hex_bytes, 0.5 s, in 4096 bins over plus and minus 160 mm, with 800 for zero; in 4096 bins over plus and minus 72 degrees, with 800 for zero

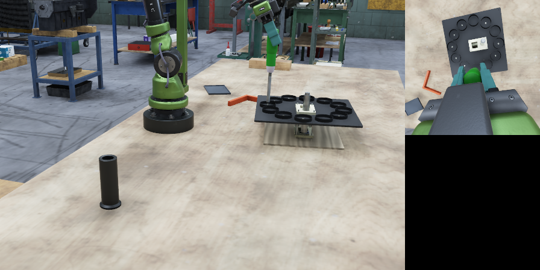R 230 206 1480, 44 90 -6, -13 0 -99, 36. Camera 504, 0 33 94, 100 -1 0

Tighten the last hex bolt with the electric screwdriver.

7EC800832800800800B7D
